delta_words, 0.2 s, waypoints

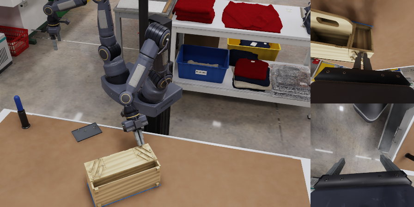R -593 874 1709, 0 100 0, 7 0 -100, 110. L -50 1019 1002, 29 83 -48, 85 0 53, 6. Base. Camera 1186, 1 62 79, 100 -2 0

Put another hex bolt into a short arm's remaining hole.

R right 0 open 1 L down 1 tipaway 0 open 15 B500500500
